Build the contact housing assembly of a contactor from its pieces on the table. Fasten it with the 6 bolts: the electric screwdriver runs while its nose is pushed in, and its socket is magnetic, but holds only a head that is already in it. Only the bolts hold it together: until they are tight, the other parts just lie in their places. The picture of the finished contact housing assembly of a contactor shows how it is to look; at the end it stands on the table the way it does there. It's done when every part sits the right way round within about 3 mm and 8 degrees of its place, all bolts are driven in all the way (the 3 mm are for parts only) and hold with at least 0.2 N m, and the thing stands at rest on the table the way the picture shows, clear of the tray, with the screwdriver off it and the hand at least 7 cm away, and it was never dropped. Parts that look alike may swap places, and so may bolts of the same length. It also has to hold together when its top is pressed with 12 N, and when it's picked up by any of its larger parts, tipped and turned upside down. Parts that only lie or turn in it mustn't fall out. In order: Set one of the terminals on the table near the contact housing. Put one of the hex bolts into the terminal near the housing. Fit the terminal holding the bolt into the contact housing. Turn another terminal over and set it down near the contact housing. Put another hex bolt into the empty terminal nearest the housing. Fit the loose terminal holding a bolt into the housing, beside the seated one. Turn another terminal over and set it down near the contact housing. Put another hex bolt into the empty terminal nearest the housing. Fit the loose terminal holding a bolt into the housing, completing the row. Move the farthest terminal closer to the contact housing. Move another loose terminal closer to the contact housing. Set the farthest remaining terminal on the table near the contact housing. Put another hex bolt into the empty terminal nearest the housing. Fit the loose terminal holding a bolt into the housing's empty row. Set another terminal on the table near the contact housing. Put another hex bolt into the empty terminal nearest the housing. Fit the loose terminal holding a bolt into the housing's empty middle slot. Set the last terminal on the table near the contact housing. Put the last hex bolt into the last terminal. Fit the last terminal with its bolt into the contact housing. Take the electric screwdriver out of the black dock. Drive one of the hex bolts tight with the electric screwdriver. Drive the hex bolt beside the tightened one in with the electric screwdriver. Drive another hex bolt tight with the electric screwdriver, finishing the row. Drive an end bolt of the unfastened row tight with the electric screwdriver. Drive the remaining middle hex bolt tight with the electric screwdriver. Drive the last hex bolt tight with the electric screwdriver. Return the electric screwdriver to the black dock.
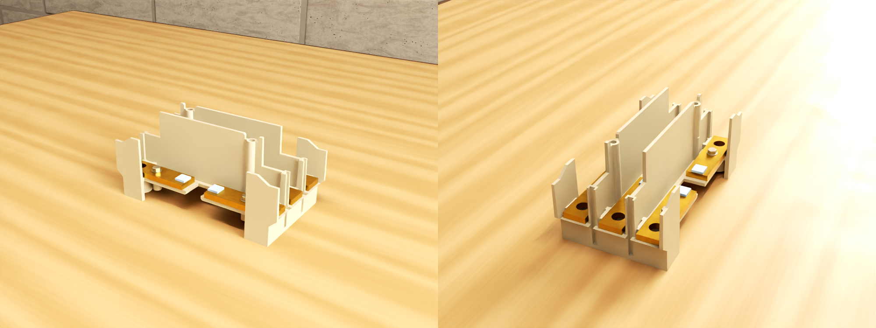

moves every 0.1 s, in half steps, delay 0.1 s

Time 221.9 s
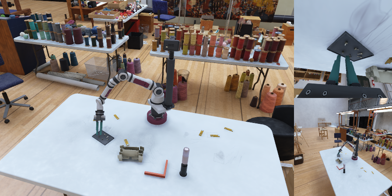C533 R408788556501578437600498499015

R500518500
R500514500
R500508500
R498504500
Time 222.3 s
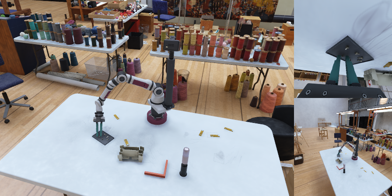C533 R408791556503578437600498503015

hold
R500500500500500500485
hold
hold
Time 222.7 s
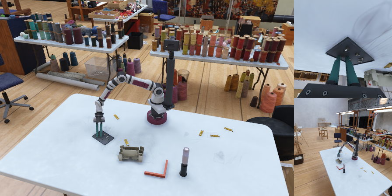C533 R408791556503578437600498503015

hold
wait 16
R500498500
R500494500
R502482498501500496500
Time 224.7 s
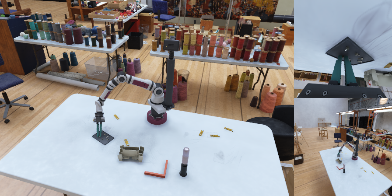C533 R408791556503578437600498503008

R509468498504502493500
R524458493508508479500
R546454485514516464500
R563460480522524451500
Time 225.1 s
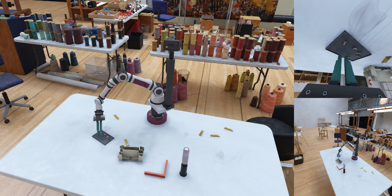C533 R410785556506579439600492500008

R576468477532530443500
R582478478540534443500
R584484480545538448500
R582492480552542456500
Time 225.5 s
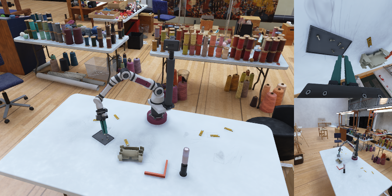C533 R425778552524585453588461474008

R580500478557544463500
R576506477559544471500
R574510478559546482500
R570514480557546491500
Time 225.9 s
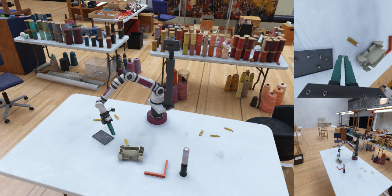C533 R441778548536591478563459434008

R565520481555546499500
R552526486546538503500
R537530491532528505500
R519526496518518504500
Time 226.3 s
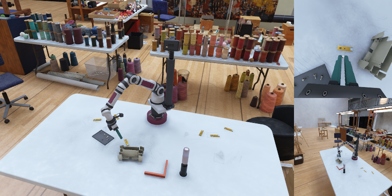C533 R454782544534594503537489408008

R509516498
R502508500
R500502500
hold
